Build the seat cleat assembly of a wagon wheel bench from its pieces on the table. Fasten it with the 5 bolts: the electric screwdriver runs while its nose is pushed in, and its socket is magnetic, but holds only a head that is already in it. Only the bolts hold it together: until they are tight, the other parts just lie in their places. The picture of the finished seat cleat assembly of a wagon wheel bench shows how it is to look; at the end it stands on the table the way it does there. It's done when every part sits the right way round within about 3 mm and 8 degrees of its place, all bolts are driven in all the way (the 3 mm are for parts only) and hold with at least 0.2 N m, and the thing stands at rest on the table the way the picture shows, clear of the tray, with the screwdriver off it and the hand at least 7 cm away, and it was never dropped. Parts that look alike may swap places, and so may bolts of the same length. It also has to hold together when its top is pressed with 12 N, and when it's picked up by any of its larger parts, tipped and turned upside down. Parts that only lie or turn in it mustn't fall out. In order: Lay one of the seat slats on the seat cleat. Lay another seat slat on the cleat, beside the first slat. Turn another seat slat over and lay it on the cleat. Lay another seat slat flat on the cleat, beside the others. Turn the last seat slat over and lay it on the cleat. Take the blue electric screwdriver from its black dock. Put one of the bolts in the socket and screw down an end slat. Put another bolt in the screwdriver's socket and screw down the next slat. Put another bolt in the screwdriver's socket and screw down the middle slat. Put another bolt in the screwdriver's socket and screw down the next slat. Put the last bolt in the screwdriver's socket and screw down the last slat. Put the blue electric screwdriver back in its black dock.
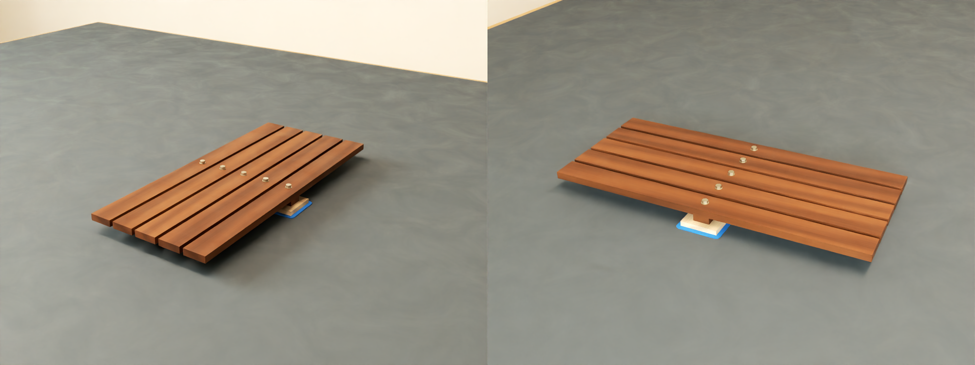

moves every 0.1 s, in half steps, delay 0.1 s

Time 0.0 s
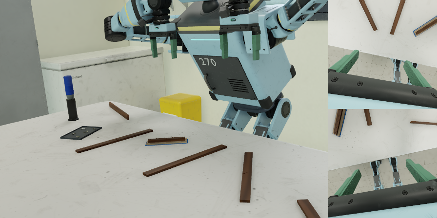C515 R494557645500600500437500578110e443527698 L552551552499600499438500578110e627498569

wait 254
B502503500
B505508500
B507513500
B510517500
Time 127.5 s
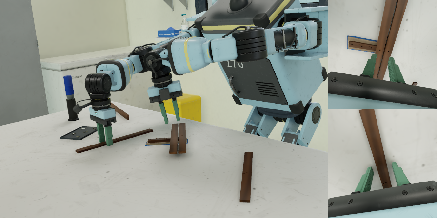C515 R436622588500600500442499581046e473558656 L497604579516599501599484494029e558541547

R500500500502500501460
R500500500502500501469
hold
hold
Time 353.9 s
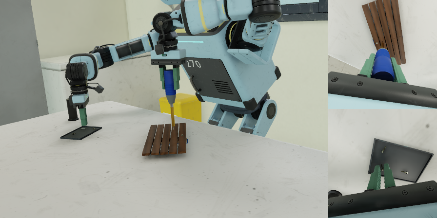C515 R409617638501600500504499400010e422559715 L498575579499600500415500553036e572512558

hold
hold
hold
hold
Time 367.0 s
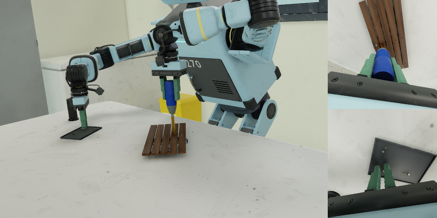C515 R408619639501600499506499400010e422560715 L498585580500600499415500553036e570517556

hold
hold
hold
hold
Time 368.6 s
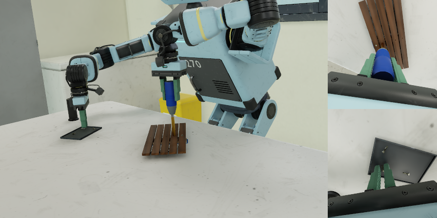C515 R408619639501600499506499400010e422560715 L498585580500600499415500553036e570517556

hold
hold
hold
hold
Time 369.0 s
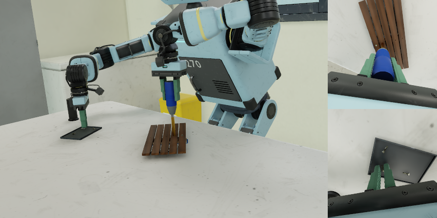C515 R408619639501600499506499400010e422560715 L498585580500600499415500553036e570517556

hold
hold
hold
hold
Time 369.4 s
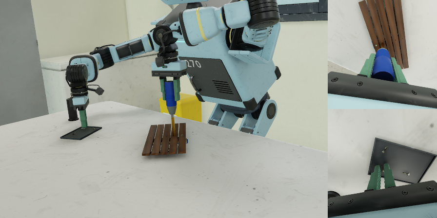C515 R408619639501600499506499400010e422560715 L498585580500600499415501553036e570517556

hold
hold
hold
hold
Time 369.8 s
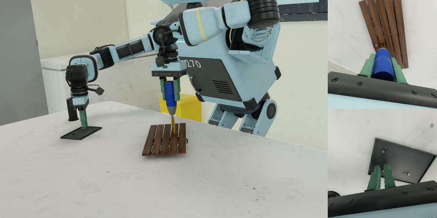C515 R408619639501600499506499400010e422560715 L498585580500600499415500553036e570517556

hold
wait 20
L500502500
L504496498502500504500
L516498490509500515500
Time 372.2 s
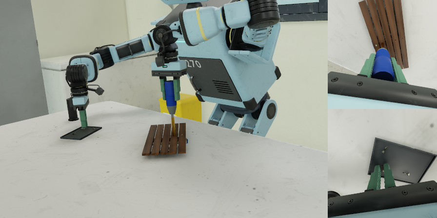C515 R408619639501600499506499400010e422560715 L498585580500600499415500553036e570517556

L528502481516500525500
L534504476521500532500
L536508477520500533500
L532510479516500531500
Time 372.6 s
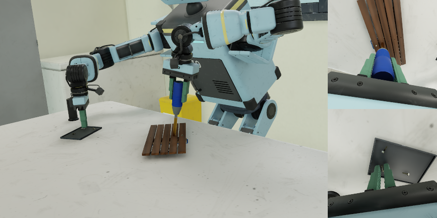C515 R409619639501600499506499400010e422560715 L503585576484598510417481552036e587523554

L528510484515500527500
L520506488511500519500
L512500491507500511500
L507494495
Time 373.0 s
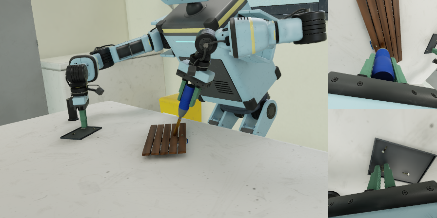C515 R409619639501600500506499400010e422560715 L509587573465591521423459549036e605533556

L504492498
hold
L500496500
hold
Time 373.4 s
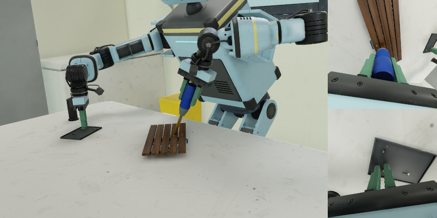C515 R408619639501600500506499400010e422560715 L510586572464591522423458548036e607533557

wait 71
R500502500500506500500
R501508498500516500500
R501512498500516500500
R500512500
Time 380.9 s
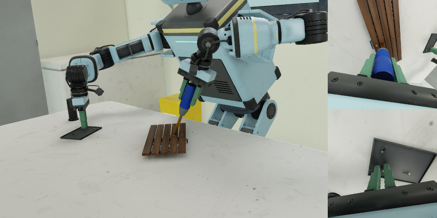C515 R408620639501600500501499400010e422560715 L510586572464591522423458548036e607533556

R499510502
R499508502
hold
R500504500
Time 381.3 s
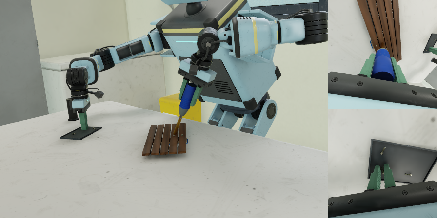C515 R408622639501600500497500400010e422561715 L510586572464591522423458548036e607533556

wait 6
R500504500500500500490
hold
hold
hold
